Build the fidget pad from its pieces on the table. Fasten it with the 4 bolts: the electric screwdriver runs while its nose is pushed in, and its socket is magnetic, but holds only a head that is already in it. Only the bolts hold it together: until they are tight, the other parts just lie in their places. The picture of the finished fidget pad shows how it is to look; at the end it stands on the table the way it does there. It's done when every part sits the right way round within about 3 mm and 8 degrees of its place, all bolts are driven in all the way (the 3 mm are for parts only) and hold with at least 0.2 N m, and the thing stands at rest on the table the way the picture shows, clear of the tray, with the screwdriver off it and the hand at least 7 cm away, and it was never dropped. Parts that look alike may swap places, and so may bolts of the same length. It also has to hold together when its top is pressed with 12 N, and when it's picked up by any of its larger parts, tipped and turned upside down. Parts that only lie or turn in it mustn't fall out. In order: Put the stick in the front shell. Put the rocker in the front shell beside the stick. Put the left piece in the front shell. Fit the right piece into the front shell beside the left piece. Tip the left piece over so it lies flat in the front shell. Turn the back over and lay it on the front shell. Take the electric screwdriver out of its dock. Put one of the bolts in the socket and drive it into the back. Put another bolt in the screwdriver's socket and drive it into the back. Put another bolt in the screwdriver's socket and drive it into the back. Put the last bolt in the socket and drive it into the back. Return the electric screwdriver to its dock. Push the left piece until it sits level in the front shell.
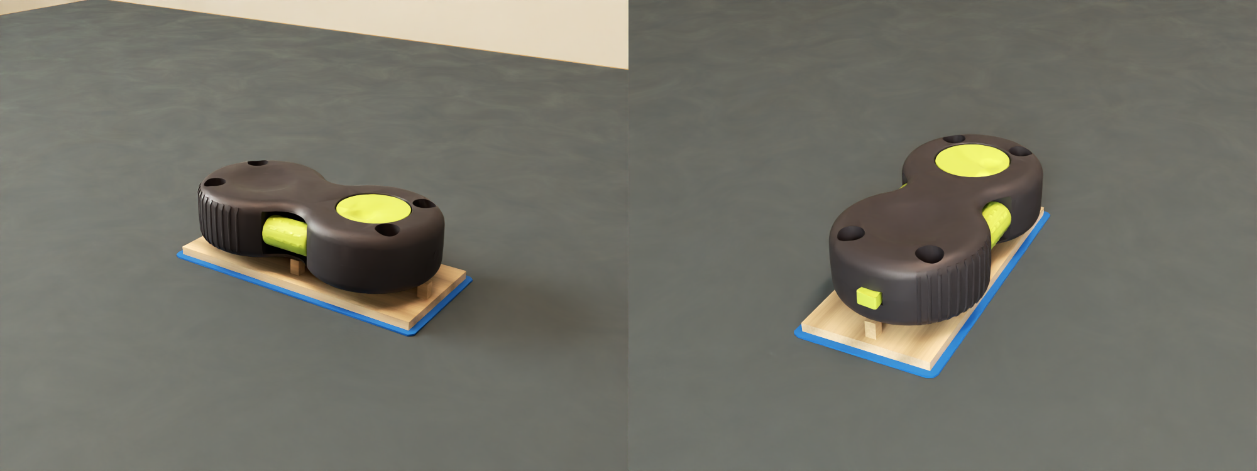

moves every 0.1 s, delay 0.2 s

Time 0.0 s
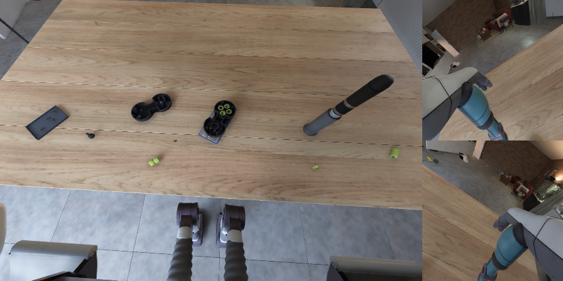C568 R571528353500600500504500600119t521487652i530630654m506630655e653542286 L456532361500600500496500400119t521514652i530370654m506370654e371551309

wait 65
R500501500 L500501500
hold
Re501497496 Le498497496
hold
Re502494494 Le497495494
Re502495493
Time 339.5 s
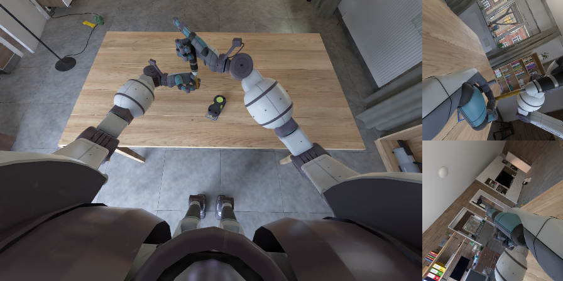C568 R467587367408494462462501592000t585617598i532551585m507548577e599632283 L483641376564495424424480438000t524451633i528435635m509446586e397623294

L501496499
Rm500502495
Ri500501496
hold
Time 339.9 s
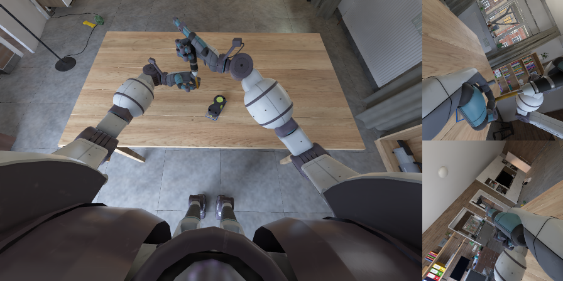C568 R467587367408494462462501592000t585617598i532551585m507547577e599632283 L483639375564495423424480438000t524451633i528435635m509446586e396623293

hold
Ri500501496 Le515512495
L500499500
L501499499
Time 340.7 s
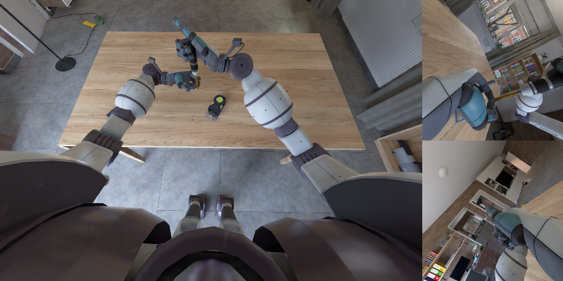C568 R467587367408494462462501592000t585617598i531551584m507547576e599632283 L483638376564495424424480438000t524451633i528435635m509446587e399626292

L500495499
L501495499t502496498
L500496500
hold
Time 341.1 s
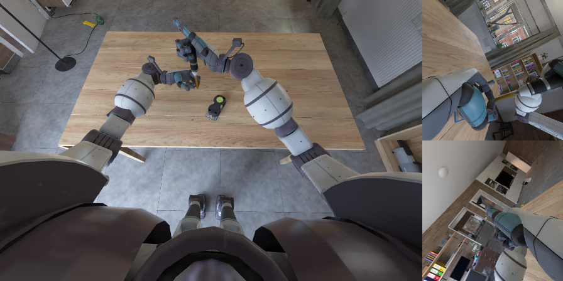C568 R467587367408494462462501592000t585617598i532550584m507547576e599632283 L483637375564495424424480438000t524451633i528435635m509446587e399626292

hold
hold
hold
Le514510496
L500499499
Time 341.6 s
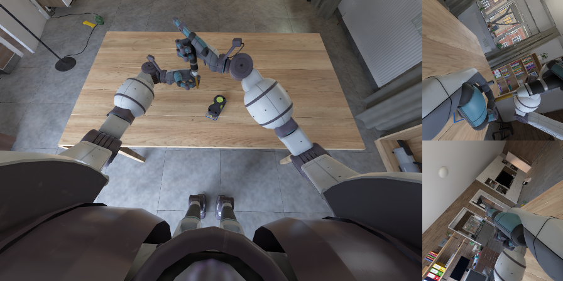C568 R467587367408494462462501592000t585617598i532550584m507547576e599632283 L483636376564495424424480438000t525451633i528435635m509446587e399626292

L501499499
L500496500
L500496500
L500496500
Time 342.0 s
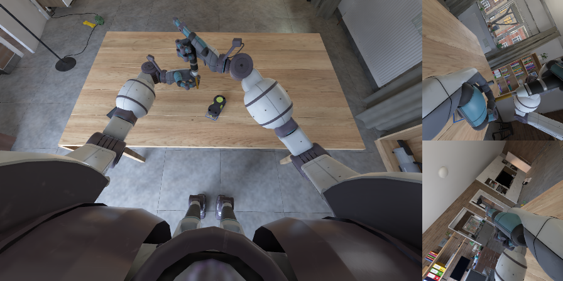C568 R467587367408494462462501592000t585617598i532550584m507547576e599632283 L483635376564495424424480438000t525451633i528435635m509446587e402628291

L500496500
L500496500
L500496499
hold
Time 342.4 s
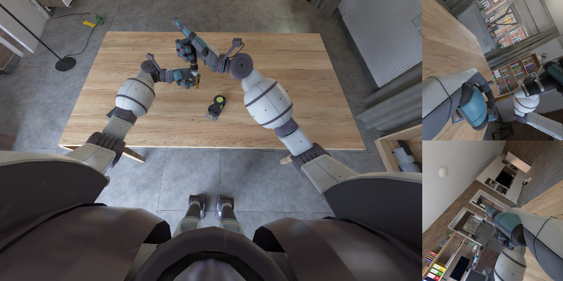C568 R467587367408494462462501592000t585617598i532550584m507547576e599632283 L483634376564495424424480438000t525451633i528435635m509446587e402628291

L500498500
hold
hold
Ri500501496m500502495
Le512508498
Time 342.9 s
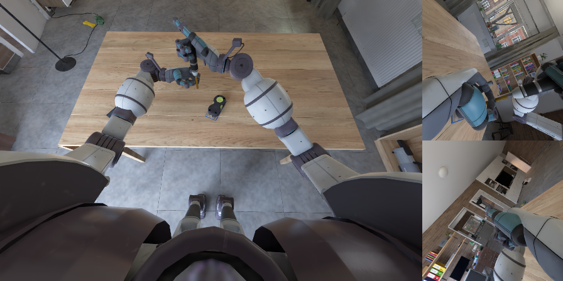C568 R467587367408494462462501592000t585617598i532550584m507547576e599632283 L483633376564495424424480438000t525451633i528435635m509446587e401628291

hold
L501502499
L500502499m500500499
L500505499
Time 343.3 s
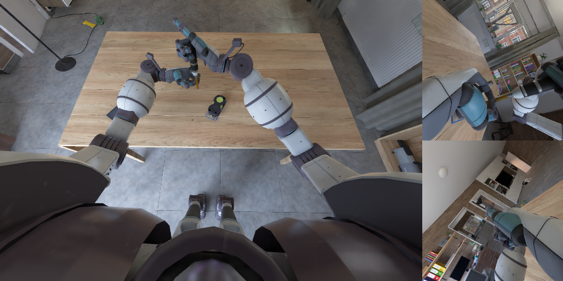C568 R467587367408494462462501592000t585617598i532550583m507547576e599632283 L483633375564495424424480438000t525451633i528435635m509446587e404630290

L499506499
L500506500500501500500m500500499
L500506500
L500506501m500499498
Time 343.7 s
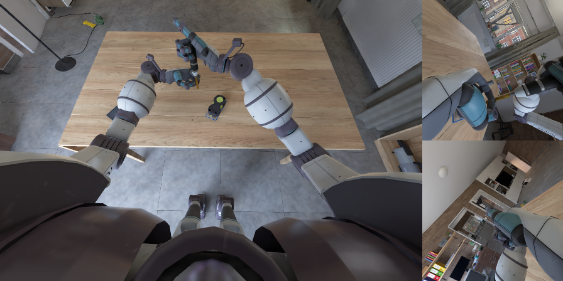C568 R467587367408494462462501592000t585617598i532550583m507547576e599632283 L483635375564495424424480438000t525451633i528435635m509446586e405630290

L500506501
L500506500
L500506500
L500506500
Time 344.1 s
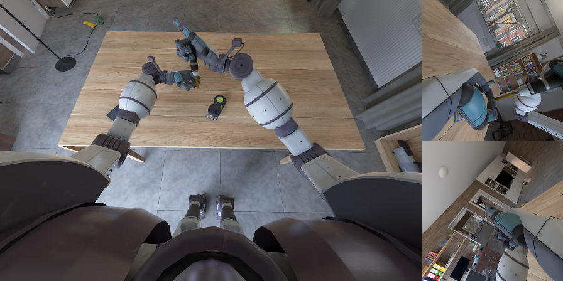C568 R467587367408494462462501592000t585617598i532550583m507547576e599632283 L483637375564495423424480438000t525451633i528435635m509445584e406630291

L500506500
L499506500
L499506500m500500499
L500505500
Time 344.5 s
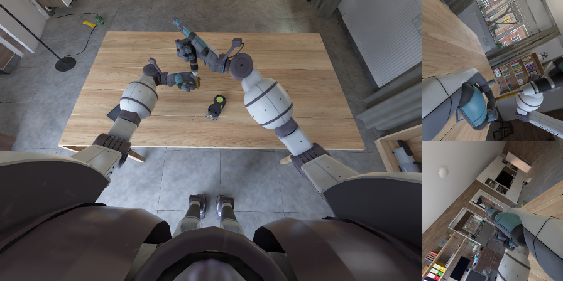C568 R467587367408494462462501592000t585617598i532550583m507547576e599632283 L483640375564495423424480438000t525451633i528435635m509445584e406630291

L500505500
L500506500
L500506500
L501506499
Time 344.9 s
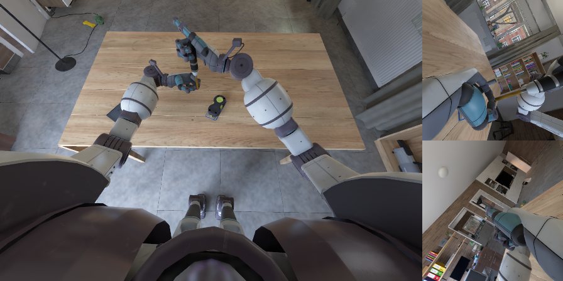C568 R467587367408494462462501592000t585617598i532550583m507547576e599632283 L482642376564495423424480438000t525451633i528435635m509445583e407630291

L500505499
L500505500
L500503500
hold
